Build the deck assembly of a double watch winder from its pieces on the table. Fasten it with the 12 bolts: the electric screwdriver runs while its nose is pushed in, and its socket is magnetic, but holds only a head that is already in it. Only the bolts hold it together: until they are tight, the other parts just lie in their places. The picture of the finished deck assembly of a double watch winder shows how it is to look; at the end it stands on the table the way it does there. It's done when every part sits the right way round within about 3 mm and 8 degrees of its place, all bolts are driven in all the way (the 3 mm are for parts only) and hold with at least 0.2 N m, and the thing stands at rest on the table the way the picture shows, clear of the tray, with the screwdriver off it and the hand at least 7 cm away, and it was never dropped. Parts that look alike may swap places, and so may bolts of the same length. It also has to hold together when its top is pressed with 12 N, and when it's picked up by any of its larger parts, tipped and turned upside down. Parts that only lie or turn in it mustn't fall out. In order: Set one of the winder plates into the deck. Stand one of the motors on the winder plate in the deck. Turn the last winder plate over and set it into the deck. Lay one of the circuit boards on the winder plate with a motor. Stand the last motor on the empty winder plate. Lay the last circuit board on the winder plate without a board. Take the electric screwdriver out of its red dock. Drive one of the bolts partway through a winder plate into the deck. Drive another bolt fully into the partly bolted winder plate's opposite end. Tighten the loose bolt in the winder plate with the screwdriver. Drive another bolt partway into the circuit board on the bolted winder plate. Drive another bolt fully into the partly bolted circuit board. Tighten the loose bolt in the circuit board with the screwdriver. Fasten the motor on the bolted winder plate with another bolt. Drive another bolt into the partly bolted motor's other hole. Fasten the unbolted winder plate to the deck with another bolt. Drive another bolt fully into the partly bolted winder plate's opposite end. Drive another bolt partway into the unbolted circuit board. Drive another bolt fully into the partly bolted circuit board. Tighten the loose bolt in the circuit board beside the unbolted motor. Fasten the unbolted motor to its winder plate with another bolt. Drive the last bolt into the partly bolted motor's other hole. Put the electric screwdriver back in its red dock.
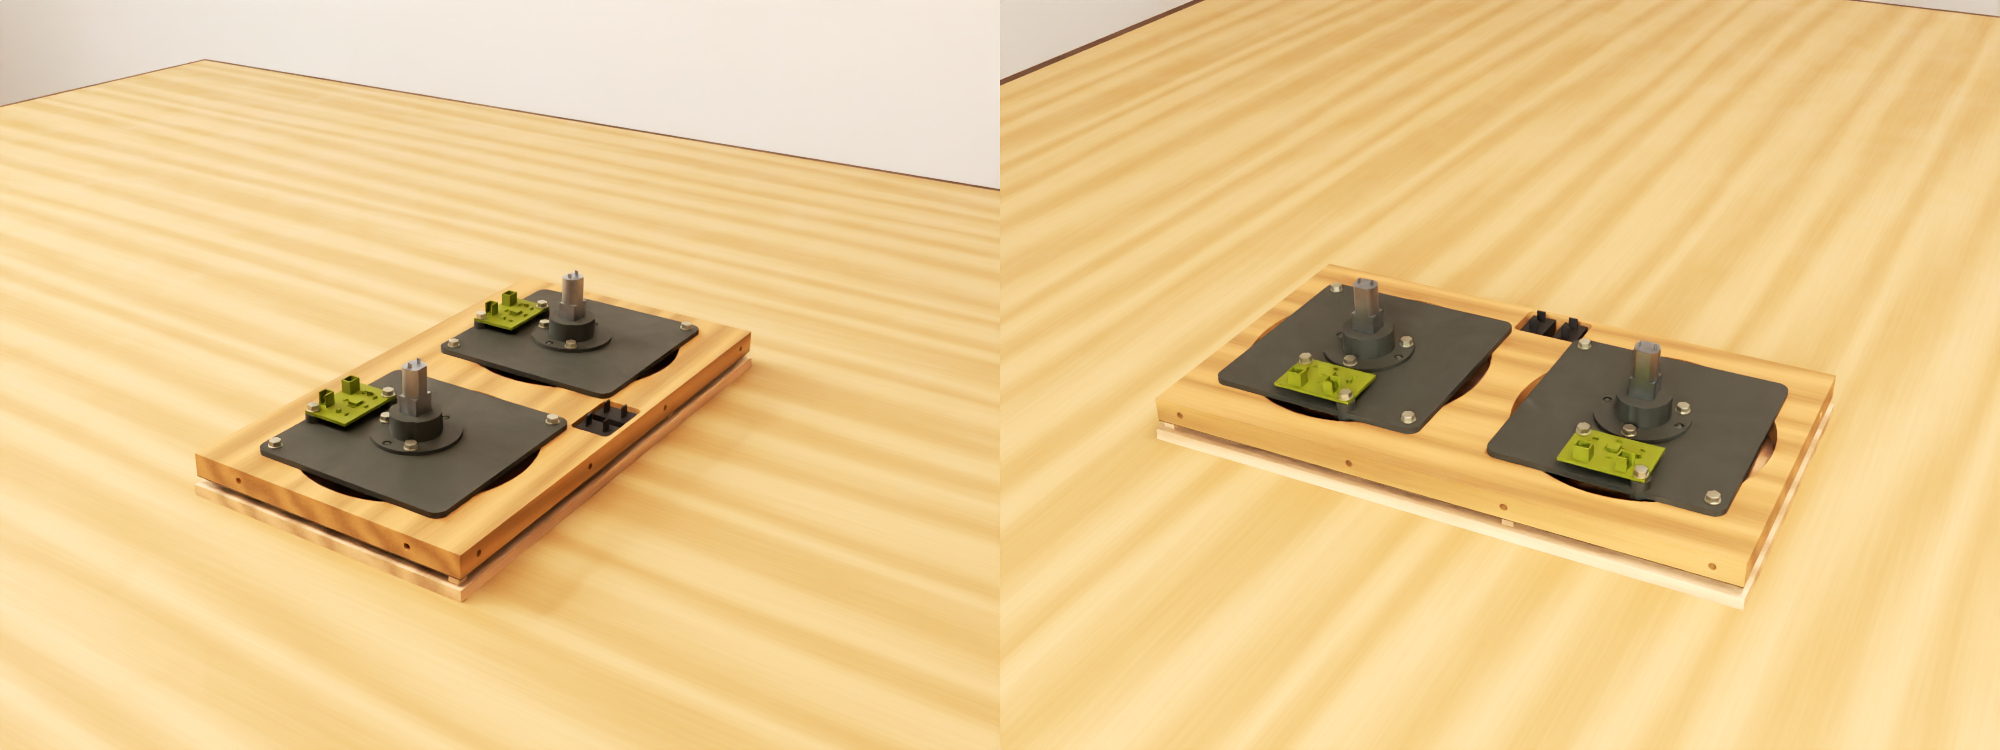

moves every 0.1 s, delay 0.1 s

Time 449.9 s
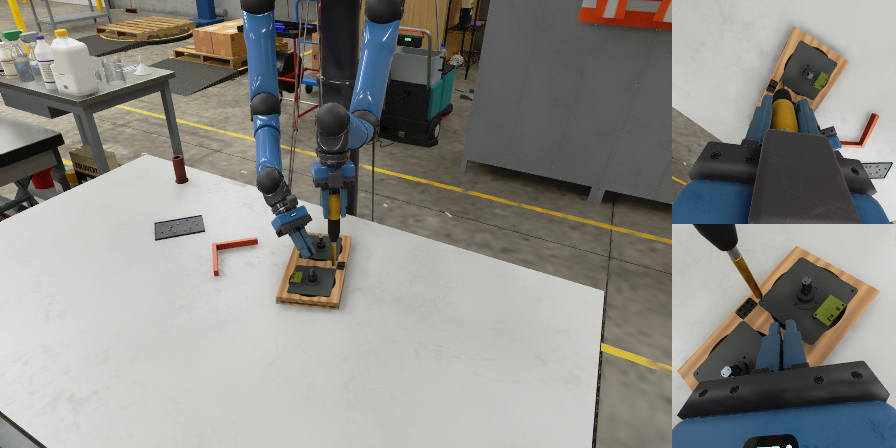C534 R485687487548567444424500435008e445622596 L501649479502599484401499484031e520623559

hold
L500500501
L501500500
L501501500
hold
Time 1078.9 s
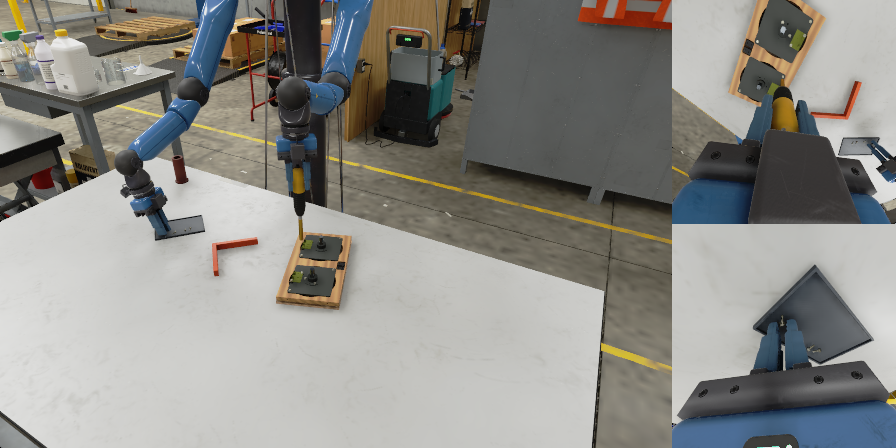C534 R370697530526596492528500596011e387611602 L478639495502599486401500484031e499600578

R500500500500500500497
hold
hold
hold
hold
R500499501500500500497
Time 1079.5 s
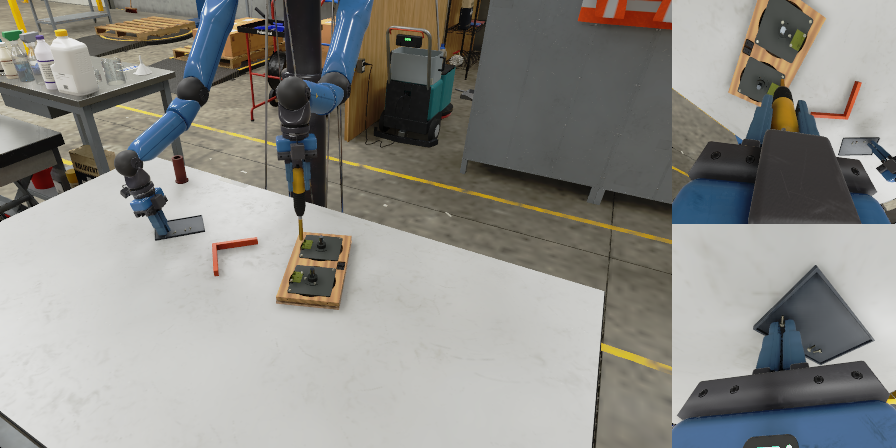C534 R370698530526596492528500596007e387611601 L478639495502599486401500484031e499600578

hold
hold
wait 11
R501493501500499500500
R501485503500497500500
R503487510500491500500
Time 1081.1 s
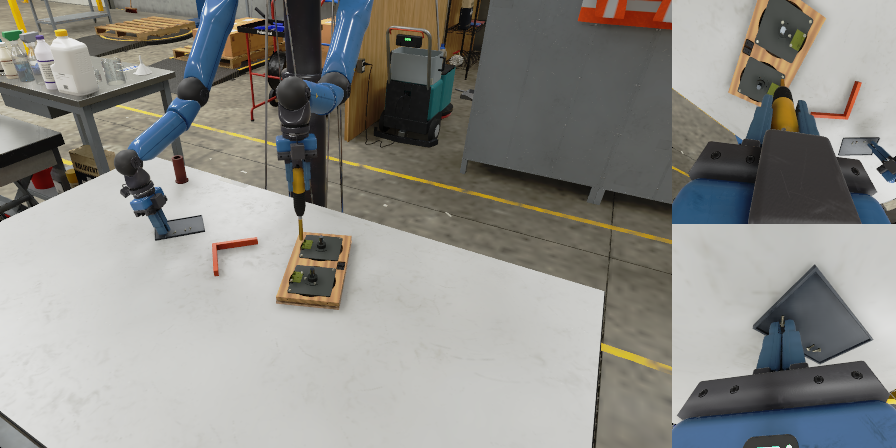C534 R370696530526596493528500596006e387612602 L478639495502599486401500484031e499600578

R506496519500483500500
R506503520500482500500
R504506514500487500500
R502508507500493500500
R501509503
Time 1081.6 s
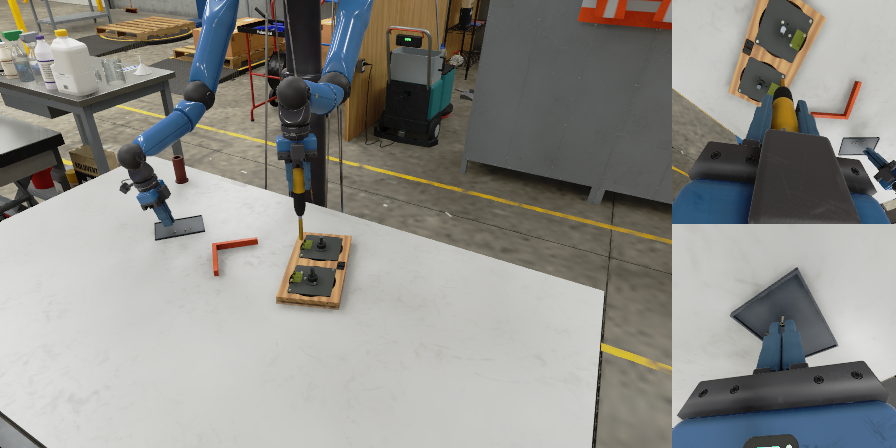C534 R373695537527596499504500600006e390616607 L478639495502599486401500484031e499600578

R501506501
hold
hold
hold
hold
